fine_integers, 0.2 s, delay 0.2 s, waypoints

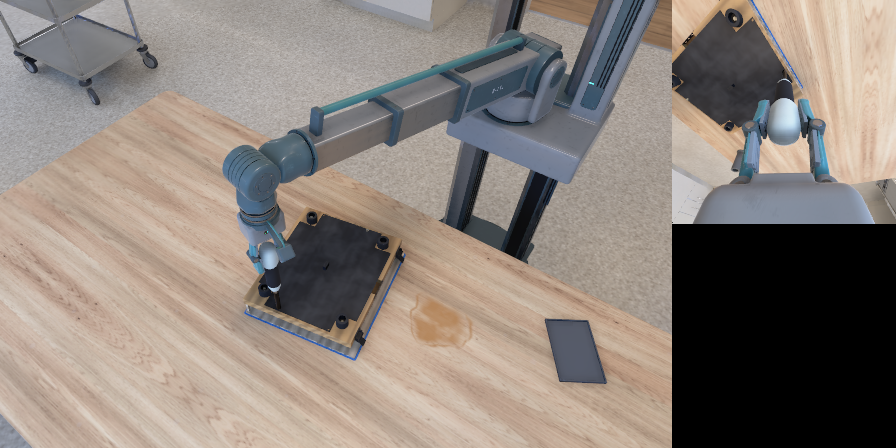R 826 -164 246, 0 1 -100, 94 -33 -1, 36. Base. Camera 1216 299 1032, -52 -40 -76, -59 80 -2
82599,-16383,24627,-25552,-18093,-25,3552,0,0,0

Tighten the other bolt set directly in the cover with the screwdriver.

82599,-16383,24227,-25580,-18104,-37,0,-2,-60,0
